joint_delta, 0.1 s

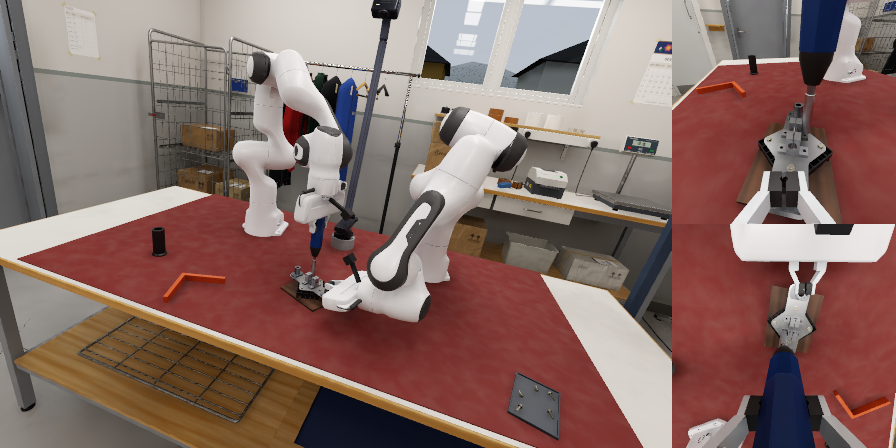R joints 40 1 8 135 0 44 -27, 394 13 222, 0 1 -100, 97 -26 0, 34. L joints -18 39 28 131 71 65 18, 450 95 74, -26 -94 -20, -96 27 0, 3. Camera 1262 304 576, -90 -25 -35, -31 94 13

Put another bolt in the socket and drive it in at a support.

R500505500504498490501490 L501502499500500498500503
